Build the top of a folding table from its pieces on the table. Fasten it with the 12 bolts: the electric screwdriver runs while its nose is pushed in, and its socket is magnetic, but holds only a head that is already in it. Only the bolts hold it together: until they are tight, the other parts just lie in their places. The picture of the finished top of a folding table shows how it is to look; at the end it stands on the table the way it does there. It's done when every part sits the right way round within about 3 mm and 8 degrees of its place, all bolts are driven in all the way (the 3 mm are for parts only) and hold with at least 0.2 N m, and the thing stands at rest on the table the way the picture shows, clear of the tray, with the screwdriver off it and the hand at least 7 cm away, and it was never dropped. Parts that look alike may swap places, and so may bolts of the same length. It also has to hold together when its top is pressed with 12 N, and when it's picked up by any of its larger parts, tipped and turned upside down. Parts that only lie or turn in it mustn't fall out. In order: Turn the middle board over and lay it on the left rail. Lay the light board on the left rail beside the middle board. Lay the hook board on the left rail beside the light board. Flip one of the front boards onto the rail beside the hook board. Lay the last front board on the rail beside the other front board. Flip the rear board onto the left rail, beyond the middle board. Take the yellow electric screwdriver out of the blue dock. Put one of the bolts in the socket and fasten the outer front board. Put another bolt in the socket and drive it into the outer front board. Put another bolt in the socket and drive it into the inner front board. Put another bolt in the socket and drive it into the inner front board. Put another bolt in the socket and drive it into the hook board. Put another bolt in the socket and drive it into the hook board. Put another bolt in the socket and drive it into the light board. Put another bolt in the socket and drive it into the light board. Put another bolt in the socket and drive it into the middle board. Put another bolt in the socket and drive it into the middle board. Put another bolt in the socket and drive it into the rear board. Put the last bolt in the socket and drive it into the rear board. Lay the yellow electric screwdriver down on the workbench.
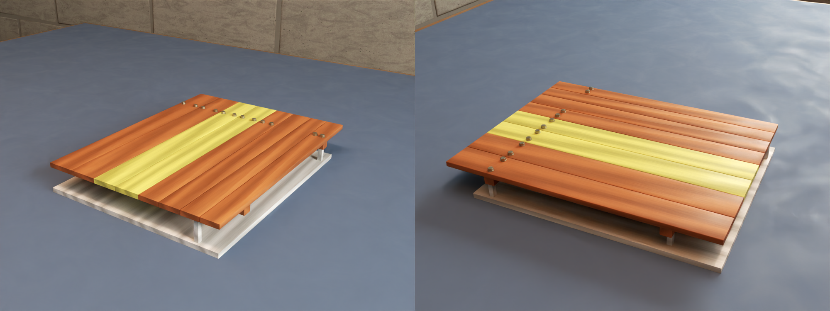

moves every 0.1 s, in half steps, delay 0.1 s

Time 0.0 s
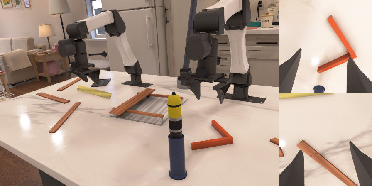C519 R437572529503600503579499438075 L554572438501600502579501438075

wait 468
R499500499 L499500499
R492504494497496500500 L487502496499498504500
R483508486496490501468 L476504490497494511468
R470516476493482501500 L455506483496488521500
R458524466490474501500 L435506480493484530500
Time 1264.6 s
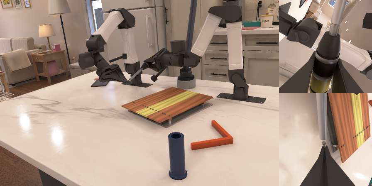C519 R479573527561562451534423445002 L500567552432511572462410479031

hold
R500500503
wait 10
R501498504
R504496507500500500500
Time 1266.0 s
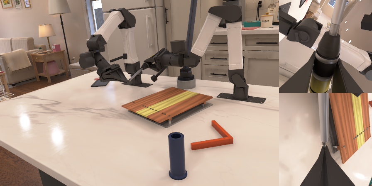C519 R479573527562562451534423445002 L500567552432511572462410479031

R506496506
R504498504
R504498507501500499500 L489446503504500521500
R508496508504500496500 L487450499503498520500
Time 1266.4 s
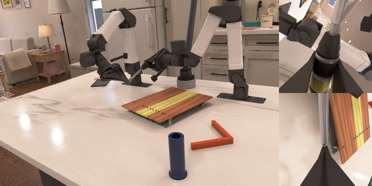C519 R480572528561562451534423446002 L500567552432511572462410479031

R513492507503500494500 L490454501
R510490504 L490456501503500517500
R511488503500500494500 L492460503503500514500
R513486501 L493464501
R511486503501500493500 L490462496
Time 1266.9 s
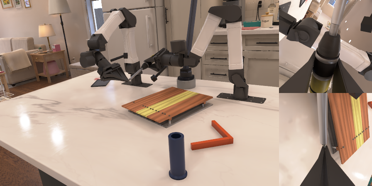C519 R481572528562562451534423446002 L500567552432511572462410479031

R513490504503500494500 L489460494503496517500
R511490503503500494500 L489458497
R510490504
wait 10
R510490504504502493500 L487458496
R510490504507504490500
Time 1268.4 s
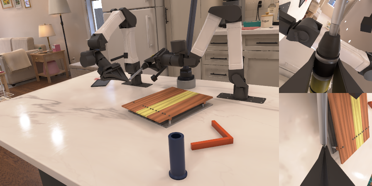C519 R481572528562562451534423445002 L500567551431511572463410479031

R510492507511506489500 L487456493503496517500
R511494508516508487500 L486454492
R513494510520510486500 L484454490503496517500
R513494510521510484500 L483452489503494517500
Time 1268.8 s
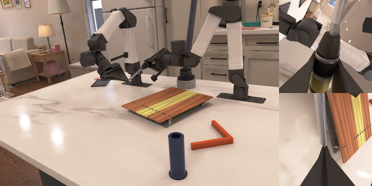C519 R480572528561563452531425441002 L499567551431511572463410479031

R514494511521508487500 L483450489499496516500
R514494511523502494500 L483448489494498511500
R514494511523496500500 L482446487490500510500
R516494510521492504500 L480446486489500508500
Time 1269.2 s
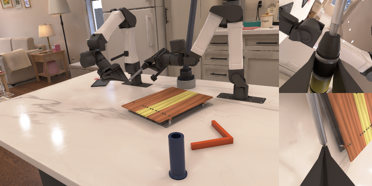C519 R480572529560567456526432432002 L500567551433515573460410482031

R514496511521490507500 L479444487489502508500
R516494513523490506500 L477442489489502508500
R517494514523490506500 L479440490487502510500
R518494516523490506500 L477440492487504510500
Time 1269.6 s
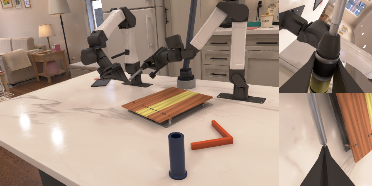C519 R480573529555577467536442427002 L500567551439528574451413493031

R517494514524490507500 L475438492487504510500
R516494513524492507500 L473438490487504510500
R517494514523490506500 L473438493487504513500
R517494517524490504500 L473438493487504513500
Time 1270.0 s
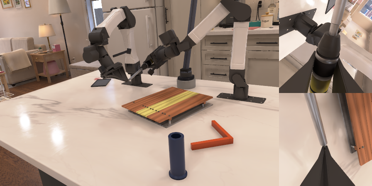C519 R481573529548585479546455423002 L501568551448542574442419506031

R516494516525492506500 L470438493489504511500
R513496518524492507500 L469440494490506513500
R513496518521494504500 L463444494492504517500
R514494520516496499500
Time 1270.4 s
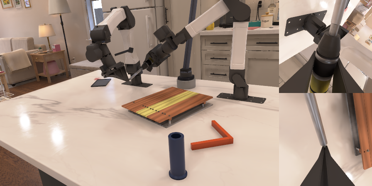C519 R481572529542590491553467422001 L503567550457554572435426516031

R516494518510498493500 L458446492501496527500
R520492520507502487500 L456444490504492533500
R520492520506502486500 L458446492506492534500
R521492518504502484500 L460446492506492534500
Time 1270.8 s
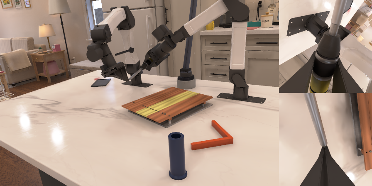C519 R481573530541591492555469422002 L503567550458555572434427517031

R517492514501502487500 L466444494506496531500
R511492508500502492500 L472444500504500527500
R504494501497502497500 L477444509506502523500
R500496494496502501500 L482444513507504521500
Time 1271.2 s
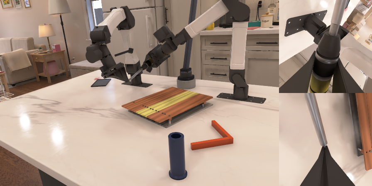C519 R480573530543590490553466422002 L503568551456552573436425515031

R494498492496502501500 L483444514510506521500
R490502490494502503500 L486444517
R492502489 L487446521509508520500
L487446518
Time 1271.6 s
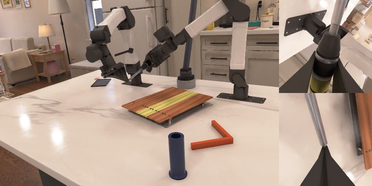C519 R480573529542590489553466422002 L503568551457552574436425515031

hold
L487446518510506518500
hold
L487446518
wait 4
R492502489
R494502492 L484446516509506520500
R496500493496500501514 L483446514
L484446516507506518500
hold
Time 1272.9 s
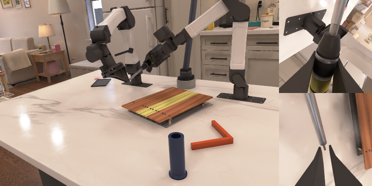C519 R480573529542590489553466422016 L503568551457551574436425515031

hold
L482446513507504521500
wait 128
R494500492 L484448513
R492498492 L487448516
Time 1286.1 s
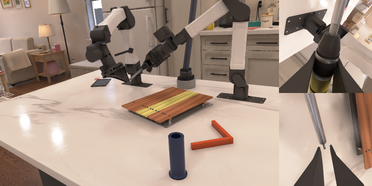C519 R480573529542590489553466422016 L503567551457552574435425515031

R487496490497500500500 L489446517
R487494490 L494442511509500517500
R487494493500500500500 L500434500513494516500
R490496496 L506426486518488510500
